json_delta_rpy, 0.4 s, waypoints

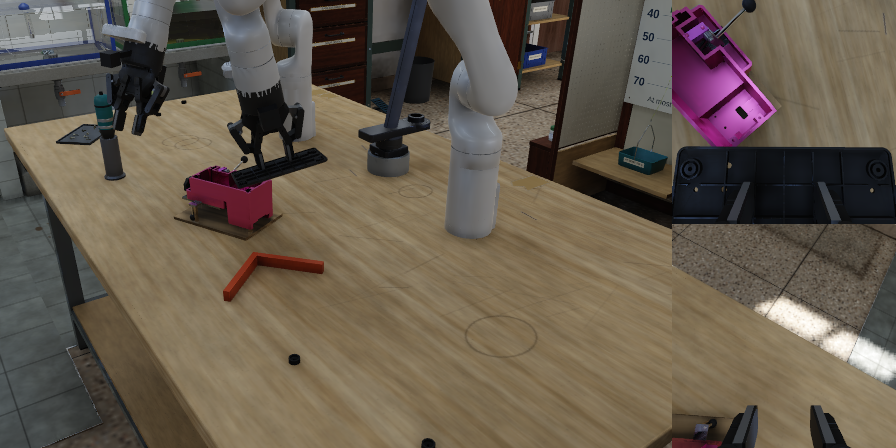R 572 -77 206, 40 17 -90, 50 -87 6, 39. L 388 151 172, -24 -15 -96, -94 28 20, 43. Camera 906 1118 586, -50 -74 -46, -83 56 0

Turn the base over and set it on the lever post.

{"right": {"position": {"x": 31.7, "y": -92.2, "z": 23.6}, "rotation": {"roll": -4.5, "pitch": 7.0, "yaw": -10.0}}, "left": {"position": {"x": 20.7, "y": -80.3, "z": -12.8}, "rotation": {"roll": -7.4, "pitch": -5.0, "yaw": -31.7}, "grip": 0.39}}
